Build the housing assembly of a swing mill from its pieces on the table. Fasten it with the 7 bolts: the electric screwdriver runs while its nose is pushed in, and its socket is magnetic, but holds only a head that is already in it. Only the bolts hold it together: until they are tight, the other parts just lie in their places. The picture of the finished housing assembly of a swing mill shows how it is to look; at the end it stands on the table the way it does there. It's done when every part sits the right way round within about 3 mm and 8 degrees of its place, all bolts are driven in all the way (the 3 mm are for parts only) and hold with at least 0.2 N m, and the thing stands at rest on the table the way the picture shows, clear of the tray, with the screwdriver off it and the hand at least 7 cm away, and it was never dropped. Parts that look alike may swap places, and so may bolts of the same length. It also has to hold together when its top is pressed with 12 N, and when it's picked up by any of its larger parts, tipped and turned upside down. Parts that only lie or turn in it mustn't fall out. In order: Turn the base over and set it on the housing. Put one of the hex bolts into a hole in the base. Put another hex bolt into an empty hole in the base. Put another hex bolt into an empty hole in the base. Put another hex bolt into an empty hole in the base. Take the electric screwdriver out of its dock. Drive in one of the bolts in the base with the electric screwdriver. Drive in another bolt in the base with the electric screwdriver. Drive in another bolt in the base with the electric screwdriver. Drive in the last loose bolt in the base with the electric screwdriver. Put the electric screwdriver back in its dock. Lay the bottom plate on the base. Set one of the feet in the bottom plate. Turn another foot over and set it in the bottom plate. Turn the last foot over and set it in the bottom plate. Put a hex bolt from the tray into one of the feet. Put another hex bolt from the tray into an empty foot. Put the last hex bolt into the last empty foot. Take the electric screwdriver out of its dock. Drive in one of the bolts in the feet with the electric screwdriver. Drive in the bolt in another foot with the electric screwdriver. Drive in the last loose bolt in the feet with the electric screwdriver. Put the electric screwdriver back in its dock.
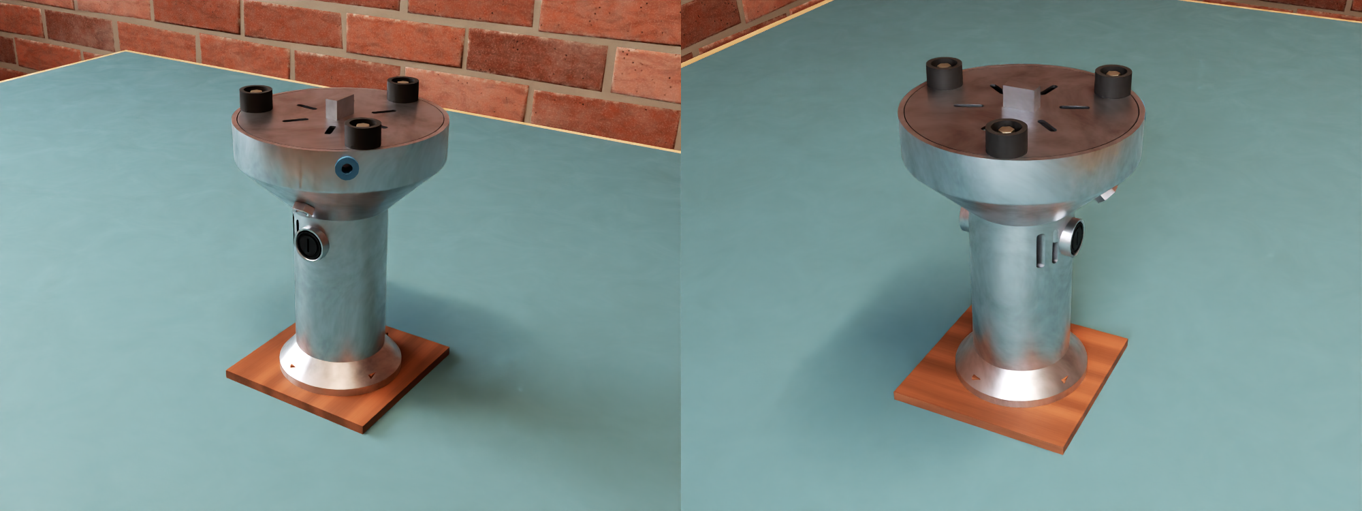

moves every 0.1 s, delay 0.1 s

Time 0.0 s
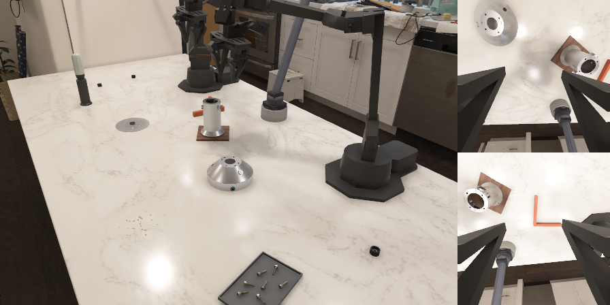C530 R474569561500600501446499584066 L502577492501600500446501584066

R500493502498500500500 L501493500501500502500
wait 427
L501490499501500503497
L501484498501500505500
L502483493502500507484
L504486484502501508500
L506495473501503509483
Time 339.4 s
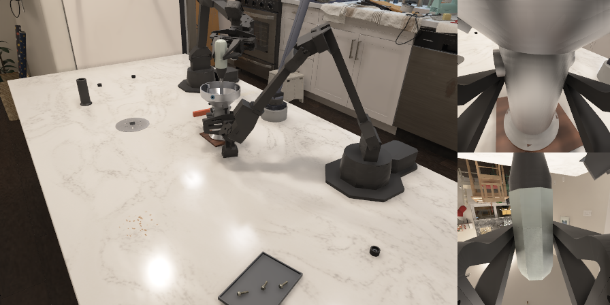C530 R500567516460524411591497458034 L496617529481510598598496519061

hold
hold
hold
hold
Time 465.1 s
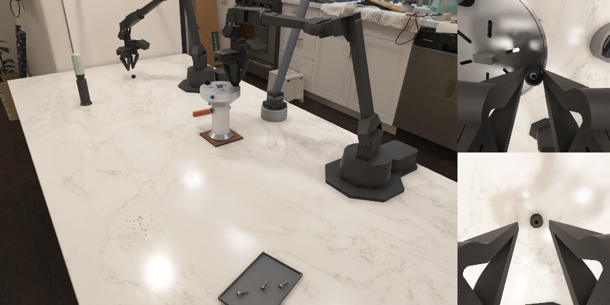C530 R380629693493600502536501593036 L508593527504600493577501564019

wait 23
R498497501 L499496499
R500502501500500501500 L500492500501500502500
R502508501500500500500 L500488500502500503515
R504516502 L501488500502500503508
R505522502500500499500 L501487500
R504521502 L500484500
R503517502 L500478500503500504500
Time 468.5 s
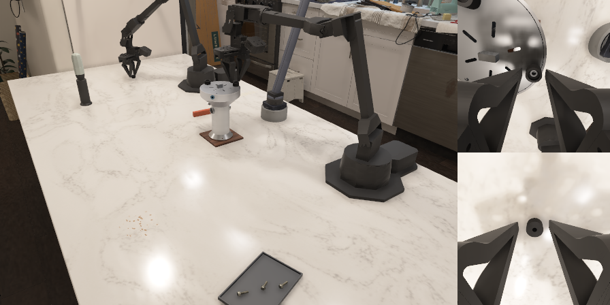C530 R382638694494600502536501593036 L507589527503600494576502565031

L473456461508484511500
R499496502501500501500 L469466449507479511504
R495485503501500503500 L472477439506477509500
R493475505502500505500 L480486434504476506504
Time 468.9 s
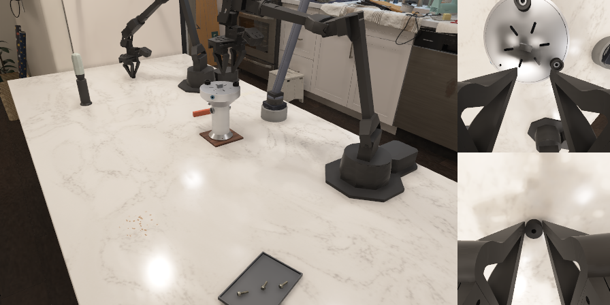C530 R382638694494600502536501593020 L501583519497600498567503574039

R492471505 L491491430503476504500
R490469505 L500492428502475503503
R491473505 L507492427502475503500
L514494427501476503504
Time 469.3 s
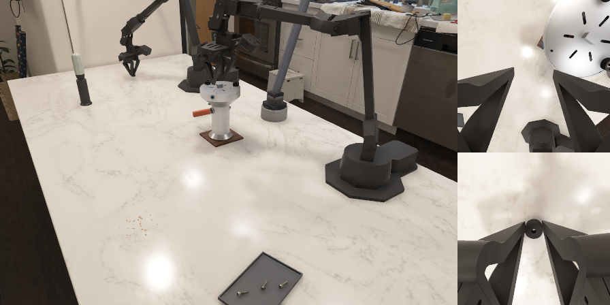C530 R382635694494600502536501593019 L495584499496600499546503589046

L520495429501476503500
L526496431501476502500
L531497433501475502500
L536499436501475503500
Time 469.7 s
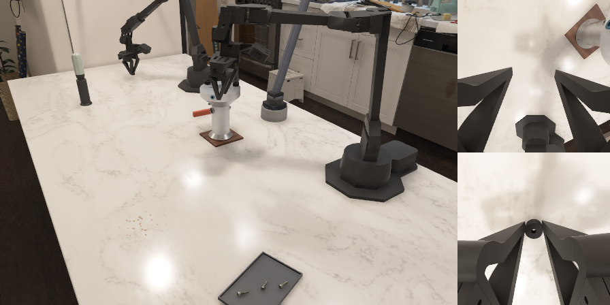C530 R381634694494600502536501593019 L499586477498600498522503598050

L542501439501475503500
L547502443501475503500
L550503448501475503500
L551505453500475502500
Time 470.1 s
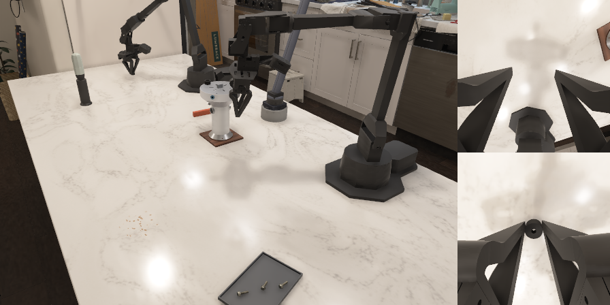C530 R381634694494600502536501593019 L513590456500600498492502600050

L548506460500478501500
L541507468500482500500
L530504478500488500500
L518501487500493501500
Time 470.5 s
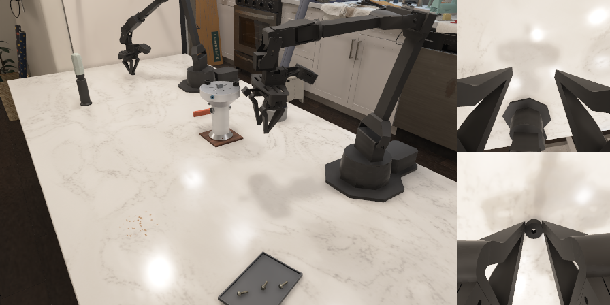C530 R381634694494600502536501593019 L526593445503600499472502596050

L510498493500496502500
hold
hold
hold
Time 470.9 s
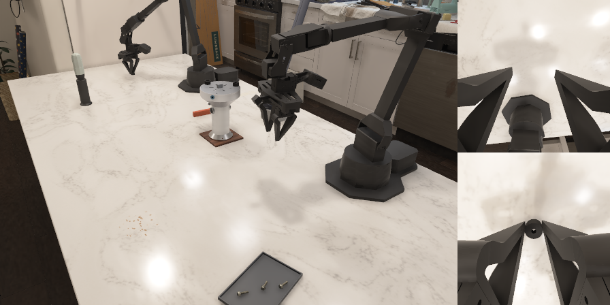C530 R381634694494600502536501593019 L530595441505600499466502594050

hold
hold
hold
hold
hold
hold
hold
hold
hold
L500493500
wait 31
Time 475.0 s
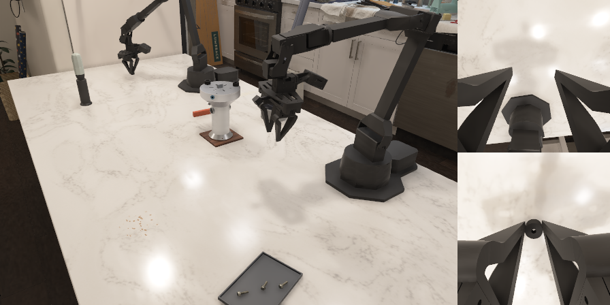C530 R381634694493600502536501593019 L530596441505600500465502594050

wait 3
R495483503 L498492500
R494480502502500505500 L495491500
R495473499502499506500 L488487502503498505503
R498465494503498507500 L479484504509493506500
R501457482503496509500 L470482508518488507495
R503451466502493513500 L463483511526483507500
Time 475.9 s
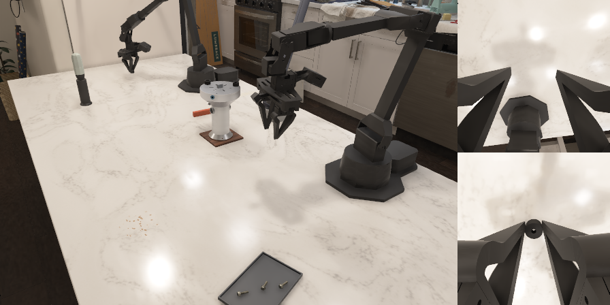C530 R381631694491600502536501593019 L528593442502600502464498593053

R504449452501491516500 L459482515533481507494
R504450441500489518500 L457482517537481507500
R504453434499487519500 L456481518539483506500
R505457431497485519500 L455480518541485505500
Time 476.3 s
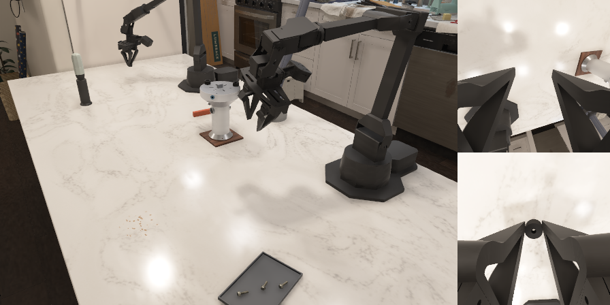C530 R383617680478597502526504596019 L515589447491592537447464577043

R506461429496484518500 L455479519542487504495
R508464428495483517500 L455478519542489503500
R510466426494482516500 L457477521543491502500
R512468425492482516500 L459477522543493502500
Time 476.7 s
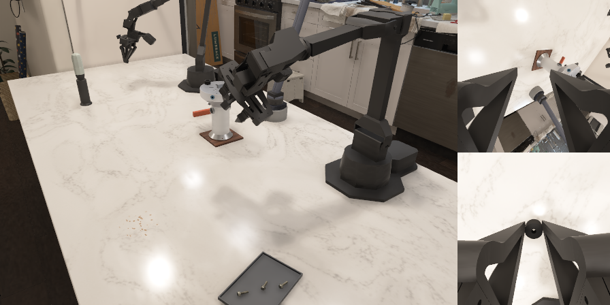C530 R384608661465593494511510599019 L504585453482571568440438550038

R515469424491482515500 L461477525543495501500
R517471424491481513500 L463476528543497500500
R519471425490481512500 L465475531544499499503
R521471426490481510500 L469475534544500498500
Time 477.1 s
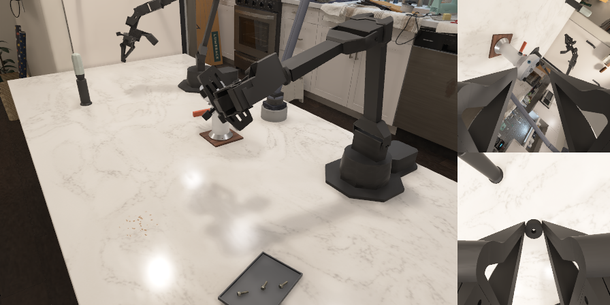C530 R388601638455587479490518598019 L492579460477534591437424512038

R524470426489481510500 L472474536544501498497
R526468425488481509500 L477474537544502497500
R527468425488481508500 L481475538538504498500
R527472425488481506500 L485474538529506501500
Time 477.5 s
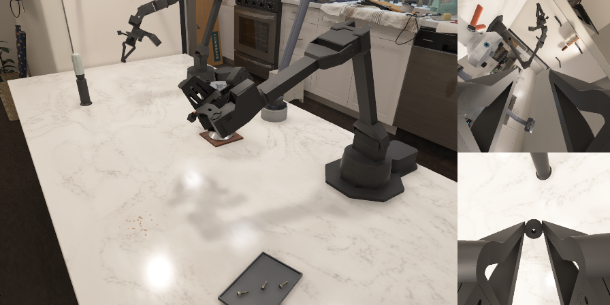C530 R396595613456580460466527590019 L482572472477485596434430473036

R529475426488481504500 L489476533519506504500
R532477428489482503500 L493480525510505505500
R534477430489483502500 L496485515505504505500
R536476431489483502500
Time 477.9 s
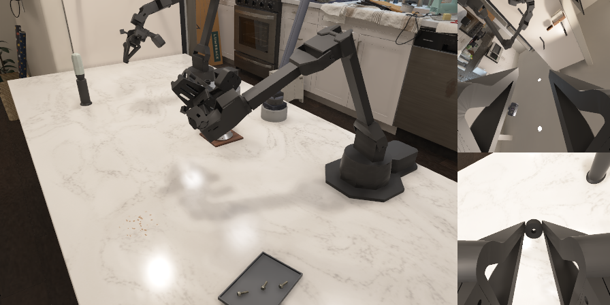C530 R405590593462574445450534580019 L478567481482466592432436464036

R537475431488484501500
R539474431488484500500
R542474432488485500500
R544473434488486499500
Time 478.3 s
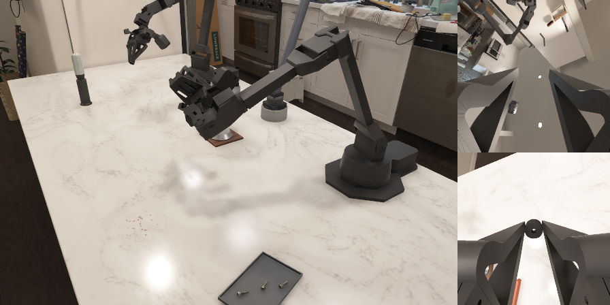C530 R418584571474567430437543564019 L478566483484465592433436464036

R545473435488487499500
R545471436488487498500
R545471437488488498500
R546470438488489497500
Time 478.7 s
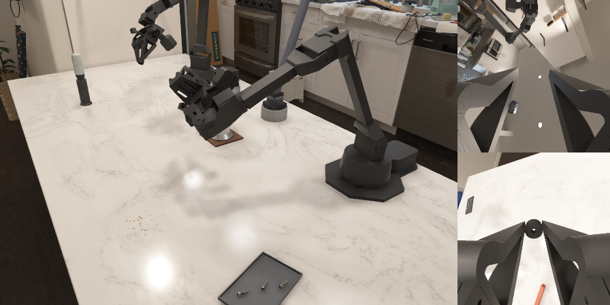C530 R429579554485561422430549552019 L478566483484465592433436464036

R547470439488490497500
R547471439488490496500
R547470439488491496500
R547470440487492495500
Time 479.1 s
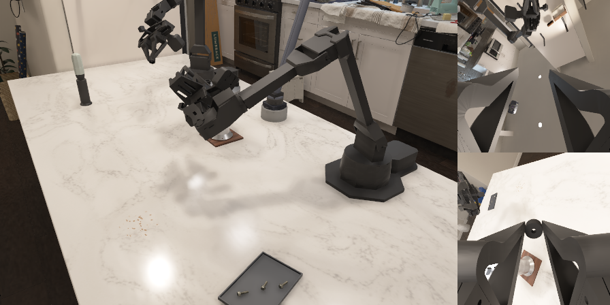C530 R443573535496553415427556538019 L478566483485465592433436464036

R547469440487492495500
R548468440486493495500
R548469440487493495500
R548470440487493496500
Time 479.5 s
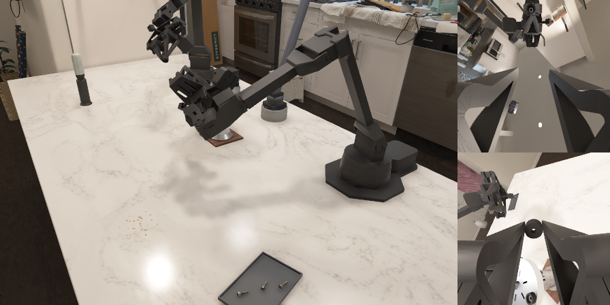C530 R459565515507542409427564524019 L478566483485465592433436464036

R545473443487493498500
R539475448488493499500
R531478459490495500500
R521482472493496500500 L501493501
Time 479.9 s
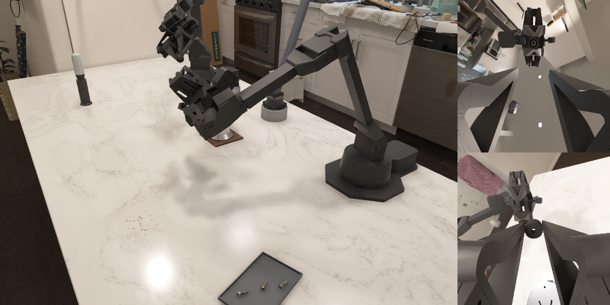C530 R471561500514533407428568513019 L478566483485465592433435464036

R513484484
R507486493496499500500
hold
hold
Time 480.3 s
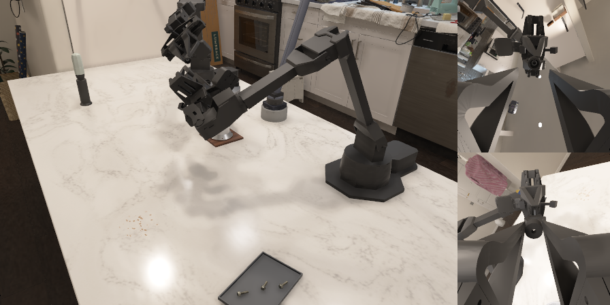C530 R475560492517529406427568508019 L478566483485465592433435464036

hold
R501487500
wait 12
L501491502
L503483505500500504500
L504475511499500505500
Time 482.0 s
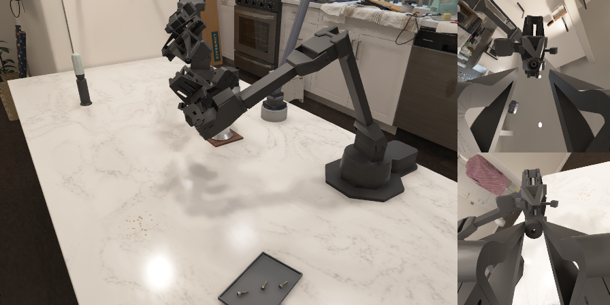C530 R476560492518529406427568508019 L478566483485464592432436464036

L503471518
L503467524499500506500
L503466525
L502468522
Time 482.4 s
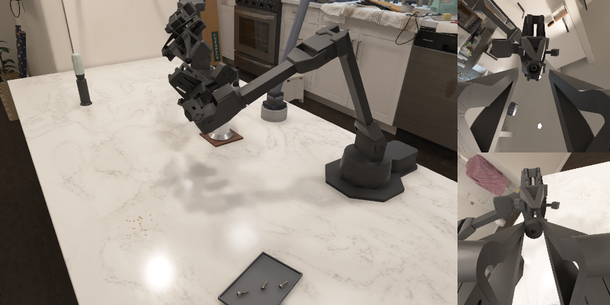C530 R476560492518529406427568508019 L477565487485465592432436464036

L502470517
L503472512
hold
L506475505
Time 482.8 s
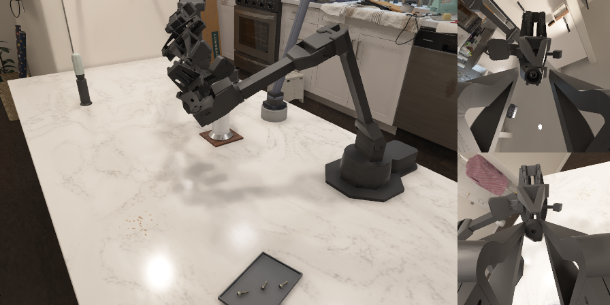C530 R476560492518529406427568508019 L476563492485465593432436465036

hold
L507476503500500506464
hold
L506477502
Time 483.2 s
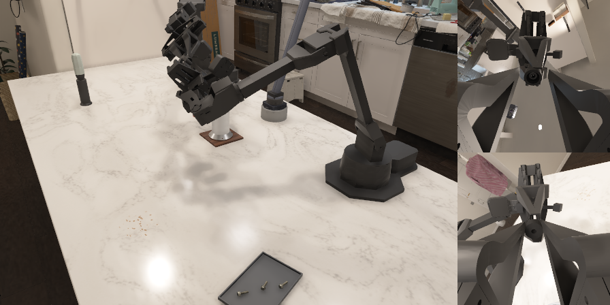C530 R476560492518529406427568508019 L476562493485465593432435465025

hold
hold
hold
hold
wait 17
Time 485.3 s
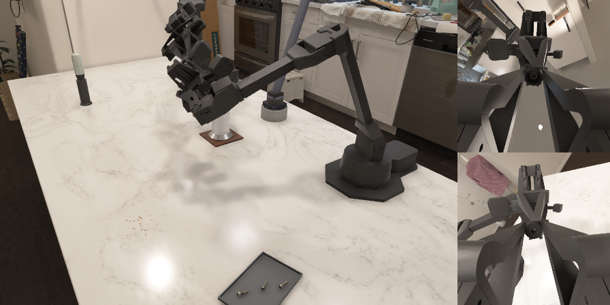C530 R476559492517529406427568507019 L476562493485465593432435465019

hold
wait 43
R501490501498500500515
R501487502497500500500 L506481501500500505500
R500482504 L505485501500500504500
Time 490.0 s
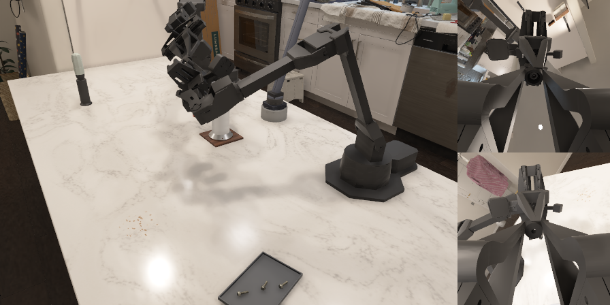C530 R476559492517528406427568507025 L476562493485465593432435465019

R499476509496500500500 L504487500500500503500
R496470517495501500500
R494467523 L505488499
R492461528 L505490496
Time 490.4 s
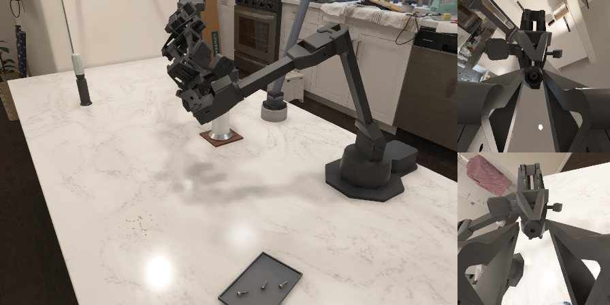C530 R476560492518529406427568508034 L476562493485465593432435465019

R492460527 L506489493499500504500
R494463524494501500503 L507486489497500507500
R495461522493501500500 L509479491490502513500
R495455523492501500504 L512468496481504521500
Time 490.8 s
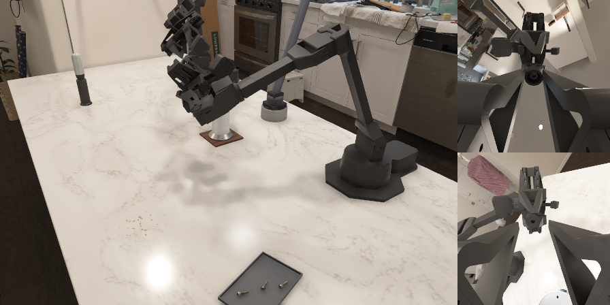C530 R474557498517529406427568508037 L476562491485466593433435465019

R495446525490501500500 L516463504472507526500
R495437527488501501505 L520464514466508528500
R496444532490500501500 L523471520462509527500
R496462538494499503504 L523482525459510525500
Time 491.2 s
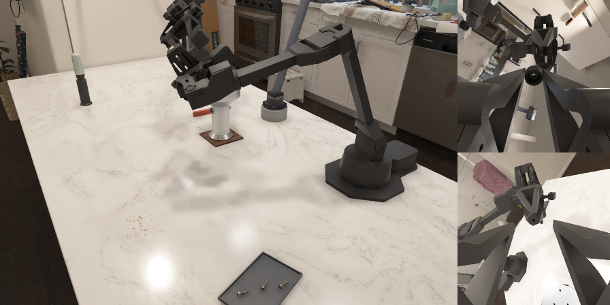C530 R473550502517525405427568505046 L478559491496487599444418487019

R497485540500494509500 L523491526458510523500
R498505538504486518505 L522498524457511522500
R499523532505477525500 L521502522457511521500
R500538525505469529505 L520505520457511520500
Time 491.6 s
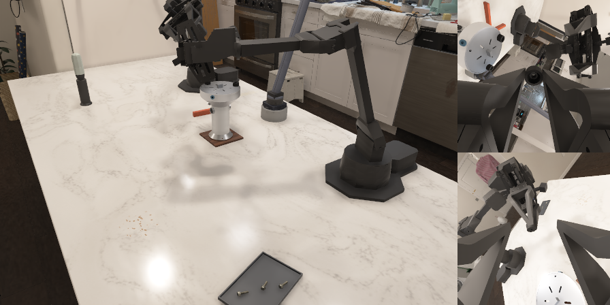C530 R473550512522529407419558499055 L484562499507536593464414536019

R502543521501464529500 L518506519458511520500
R503547519497460526504 L518506517458512520500
R504551517492458522500 L517507517459513520500
R504547518486457517500 L516508516459513519500
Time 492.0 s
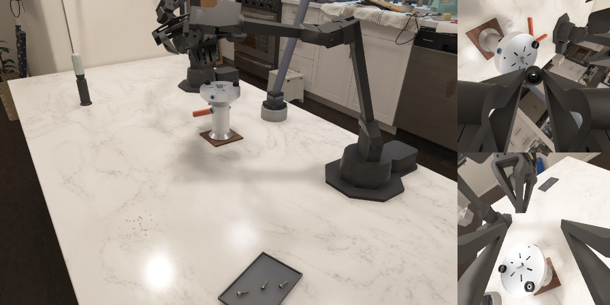C530 R474562518541541419410532470064 L488569503510571570480432571019

R505544518480458512500 L512513515459514517500
R505542517475459506500 L508520513459515515500
R506541516471462501500 L506525512462515511500
R506540514469466496500 L506530511466514507500
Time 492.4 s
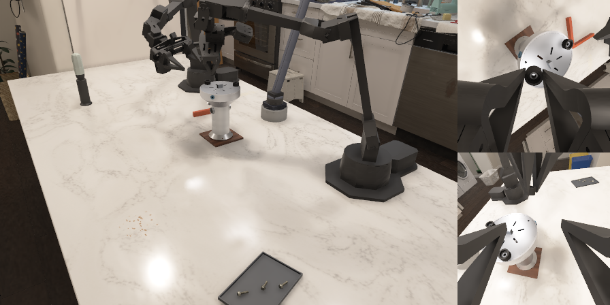C530 R475578523568538438431505428064 L491578508506595530501470595019

R507542513474473493500 L505529509475511503500
R507545513485482491500 L505521506484507500500
R509548512497490490500 L503512502
R510552511506494491500 L502505500
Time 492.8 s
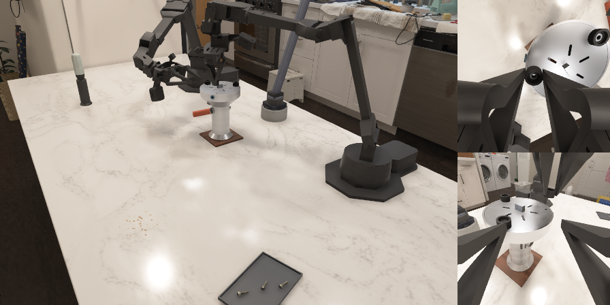C530 R478595528588519457460483410064 L493588511503600498514501599019

R511551508510496493500
R513547505510497494500
R513535502508497496500
R510521499
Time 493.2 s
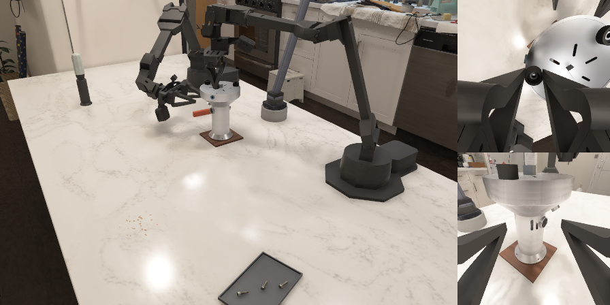C530 R481612530591517463463495407064 L493589510504600497515503599019

R506508497
hold
hold
hold
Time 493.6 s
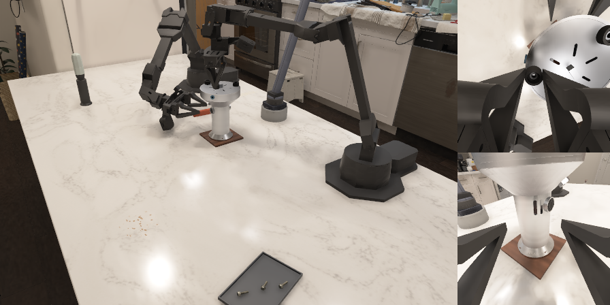C530 R483617530592517464464500407064 L493589510504600497515503599019

R501492497
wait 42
L500498500
L500500500500500500500
L500502500499500500500
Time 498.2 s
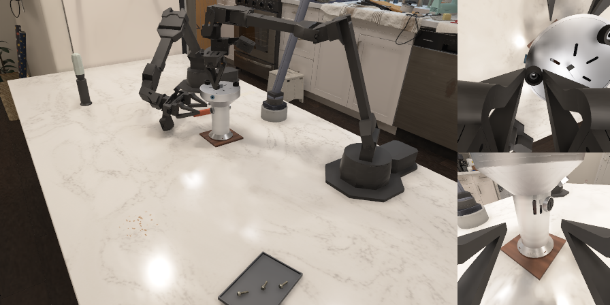C530 R483617530592517465464500407064 L493590510504600496515503599019

L500503499
L501503499499500500500
L501503499
L500502500500500500500
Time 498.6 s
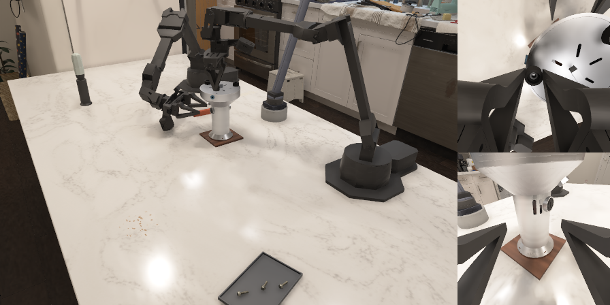C530 R483617530592517465464500407064 L493591510505600495515504599019

L500502500
L500501500500500500500
L500501500
L500501500
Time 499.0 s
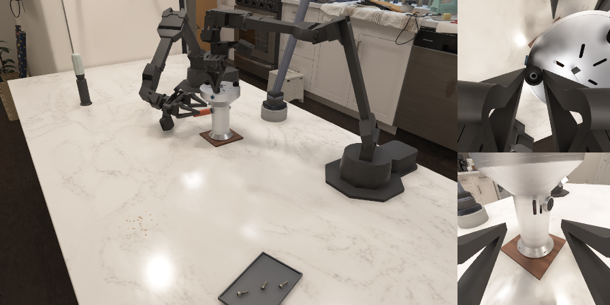C530 R483617530592517465464500407064 L493593510506600495515504599019

hold
L500500500
hold
hold
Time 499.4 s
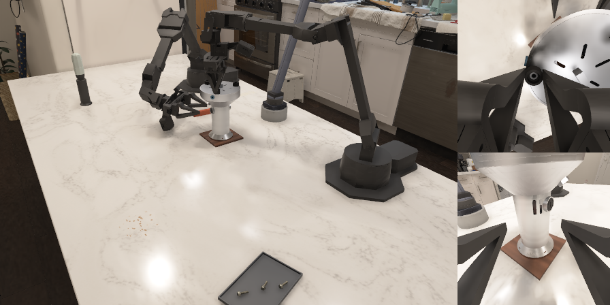C530 R483617530592517465464500407064 L493593510506600495515504599019

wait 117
R502493498 L500497500
R506495497 L500492499501500502500
R513498496499500500500 L500488499501500503514
R521501494 L501487499501500503508
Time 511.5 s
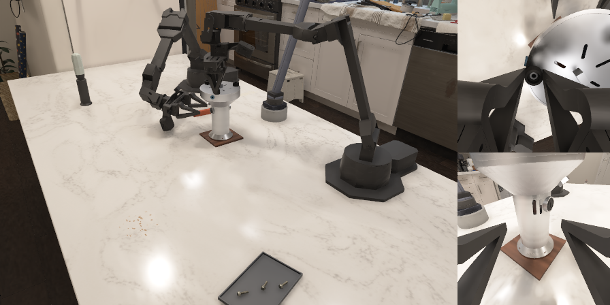C530 R483617530592517465464500407064 L493594510506600495515504599019

R527502492 L500486499
R529501490499501500500 L500483499
R528499489 L500477499502500504500
R527498490 L501466498503500506500
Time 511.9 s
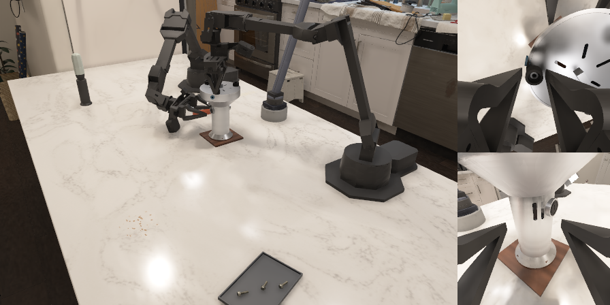C530 R490618528592517465464499407064 L494593510507600495515504599027

R525497491 L503458493503498507500
R521496491 L506454483503493507500
R515495492 L509454471502486506503
R509494493 L511461457500476505500
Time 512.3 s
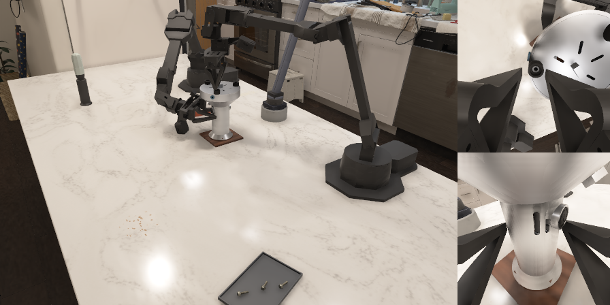C530 R498620525592517465464500407064 L494587508505600495512504599028

R505493494498500499460 L514471448497468502494
R502493495498500499460 L516481443496462500500
R501494496498500499460 L517486441495459499497
R502500498499500500490 L518490441494458498500
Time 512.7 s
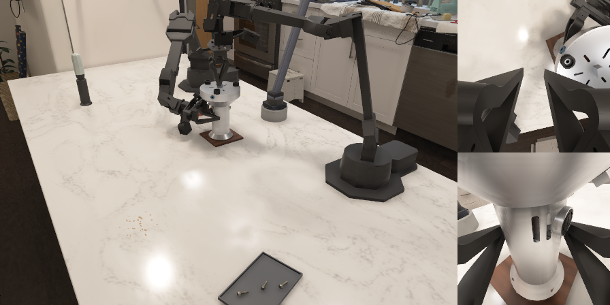C530 R499620525592517465464500407061 L497583493508599493478508597024

R502504499500500501490 L518492441493457498500
R502505499500500501490 L518495443493457498500
L518496444492457498500
R501506499 L517497445492458497503
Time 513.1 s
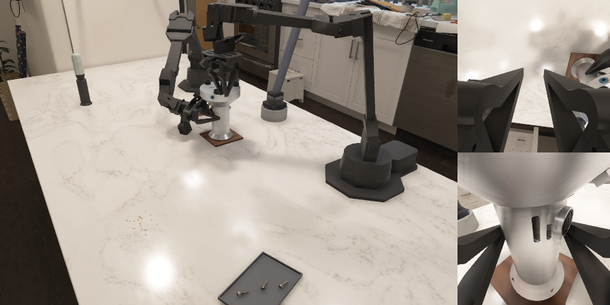C530 R499620525592517465464500407060 L501585478517598491442517579024

L517499445491458496497
L516505446491458495500
L515510447490458493500
L515512447490458493500
